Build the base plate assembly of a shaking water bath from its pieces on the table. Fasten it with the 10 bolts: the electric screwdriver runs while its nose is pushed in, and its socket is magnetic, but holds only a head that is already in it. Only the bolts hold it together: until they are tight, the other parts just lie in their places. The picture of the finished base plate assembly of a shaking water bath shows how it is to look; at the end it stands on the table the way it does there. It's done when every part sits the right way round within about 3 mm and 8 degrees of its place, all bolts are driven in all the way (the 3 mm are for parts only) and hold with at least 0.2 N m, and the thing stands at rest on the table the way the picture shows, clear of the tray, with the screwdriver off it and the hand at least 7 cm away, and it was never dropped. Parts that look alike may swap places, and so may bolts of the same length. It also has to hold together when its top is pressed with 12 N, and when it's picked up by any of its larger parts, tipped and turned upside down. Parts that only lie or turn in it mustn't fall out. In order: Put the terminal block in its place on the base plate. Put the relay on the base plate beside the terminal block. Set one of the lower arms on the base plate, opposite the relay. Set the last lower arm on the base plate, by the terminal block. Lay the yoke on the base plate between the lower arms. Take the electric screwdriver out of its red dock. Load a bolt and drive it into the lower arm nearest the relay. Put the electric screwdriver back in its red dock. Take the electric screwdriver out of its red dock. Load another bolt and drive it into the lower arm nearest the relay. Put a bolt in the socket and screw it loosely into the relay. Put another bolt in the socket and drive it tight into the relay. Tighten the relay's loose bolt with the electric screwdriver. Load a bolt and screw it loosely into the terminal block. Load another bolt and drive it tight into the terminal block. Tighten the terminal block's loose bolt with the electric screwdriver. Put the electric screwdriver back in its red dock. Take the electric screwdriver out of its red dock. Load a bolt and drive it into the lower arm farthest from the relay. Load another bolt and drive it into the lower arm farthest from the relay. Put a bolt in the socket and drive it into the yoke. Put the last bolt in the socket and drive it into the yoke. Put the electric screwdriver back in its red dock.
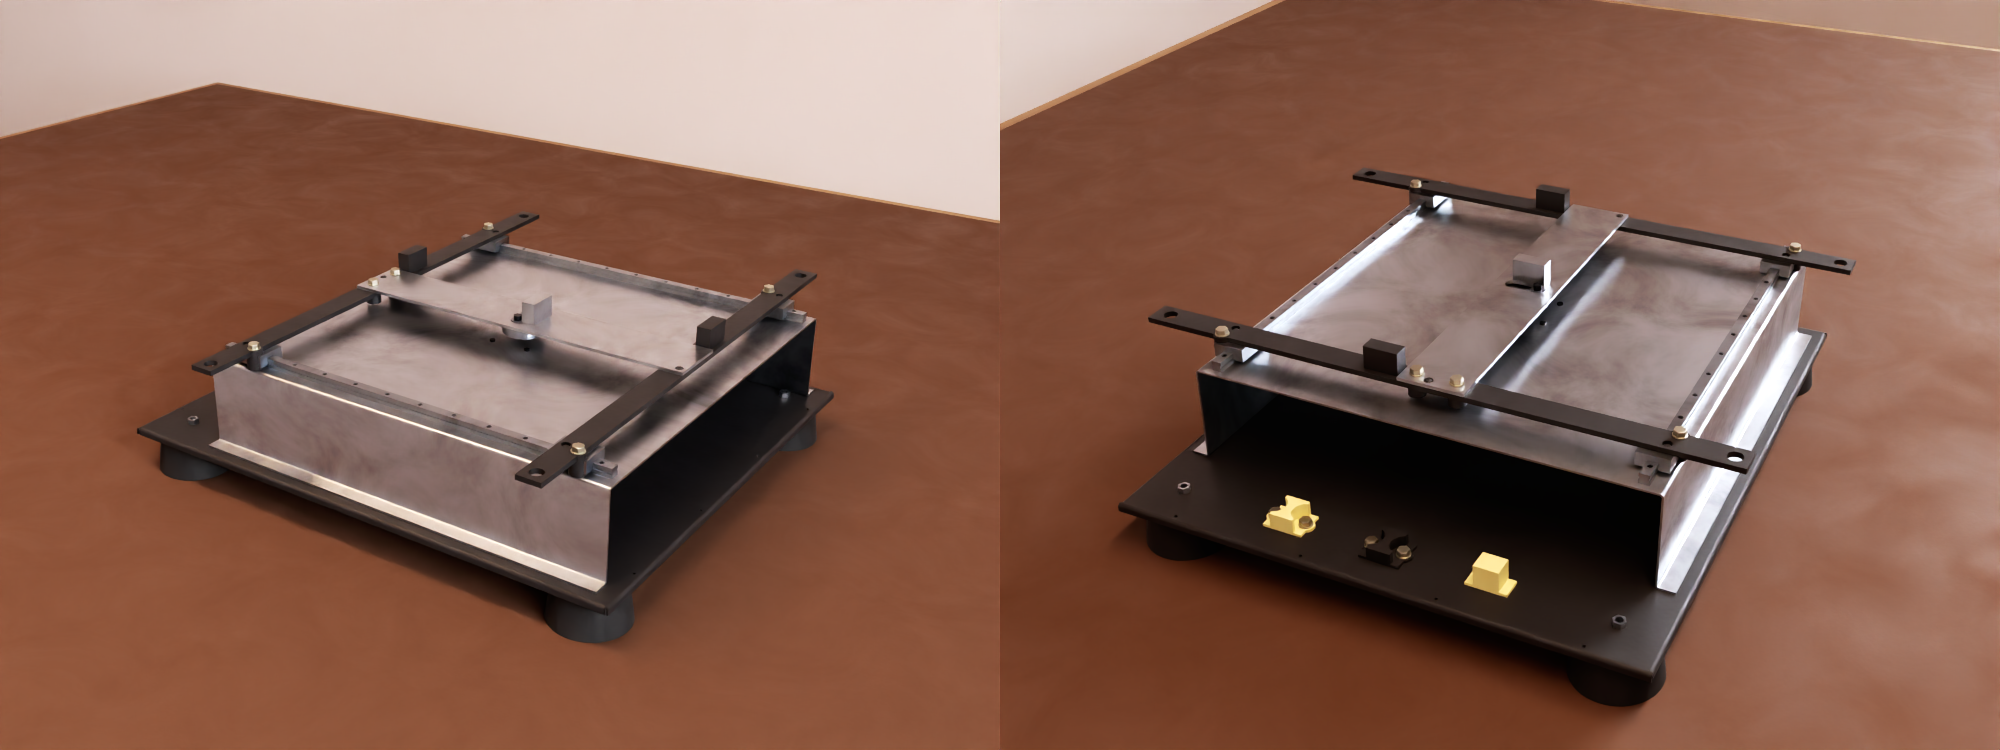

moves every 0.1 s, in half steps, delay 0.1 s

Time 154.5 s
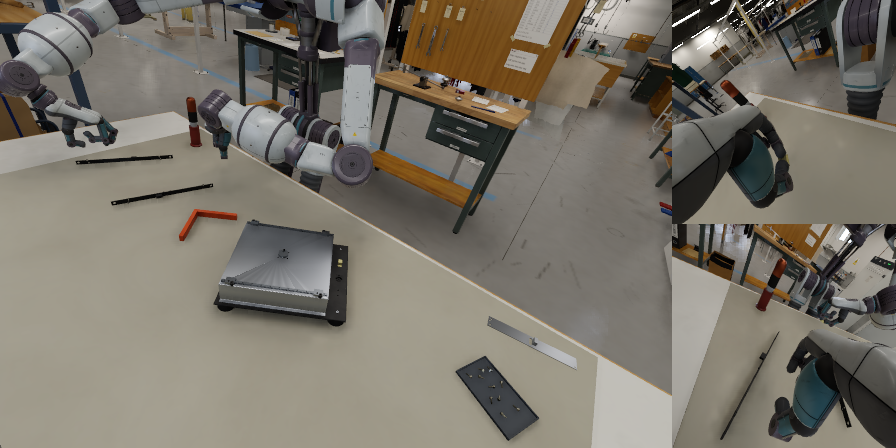C537 R314641500503600501591497541029t524524633i524592635m508554593e319541579 L415641516499600503544504410000t524455633i528430634m509445579e527604456

L509456406500470500500
L510458404500468500500e553472480
L516462405500466500500
L522466406500464500500
L524468409498464501500
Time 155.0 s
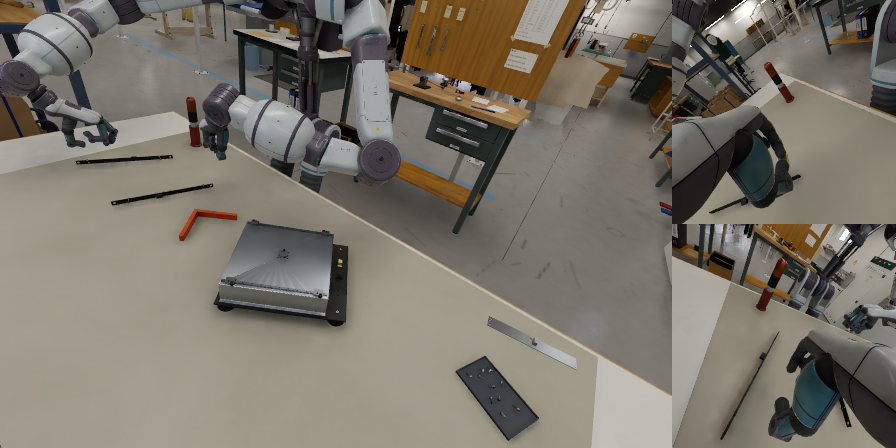C537 R314641500503600501591497541029t524524633i524592635m508554593e320541579 L418629490498600503569504428000t524455633i528430634m509445579e542596449

L529472412497464500500
L535476416499464498500
L537478419500464500500
L538482423498464501500
L539486425498464501500
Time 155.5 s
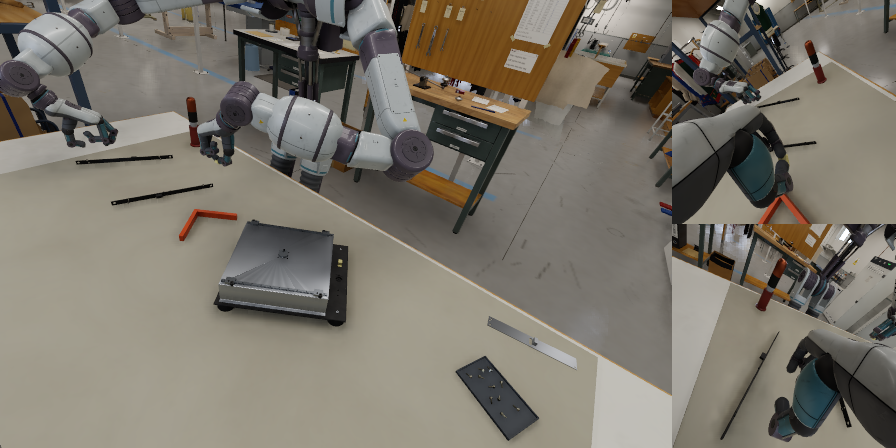C537 R314641500503600501591497541029t524524633i524592635m508554593e320541579 L427622466497600502589504456000t524455633i528430634m509445579e560586446

L542488428500464500500
L542490431499464498500
L543492432499464498500
L546492432498464501500
L547492434498464501500e555468517
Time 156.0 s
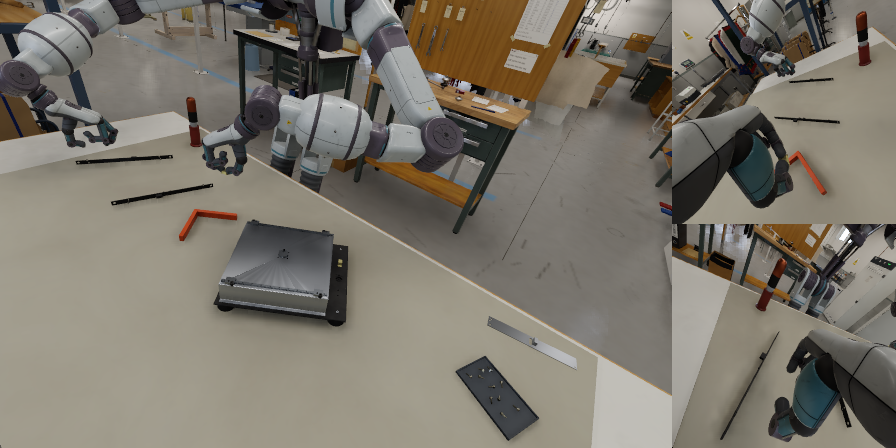C537 R314641500503600501591497541029t524524633i524592635m508554593e320541579 L438619447497600501599503489000t524455633i528430634m509445579e577576447

L547494434500464500500
L547494434499464498500i500504499
L547492431497464500500
L547494434497464500500
L550498437500464500500t501495498i501505498
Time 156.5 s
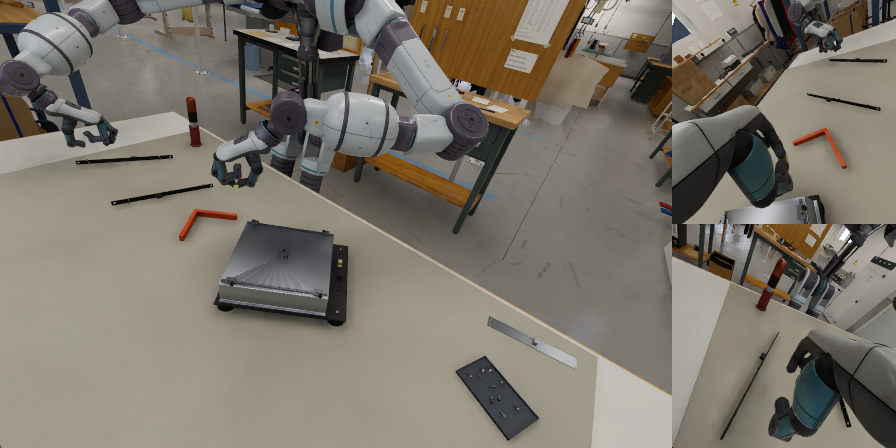C537 R314641500503600501591497541029t524524633i524592635m508554593e320541579 L451617428496600500597504523000t524455633i527430635m509445579e590567451

L552500440500464500500
L552500440499462498500
L552500440499462498500
L550500441497464500500
L552500443497464500500e520496522
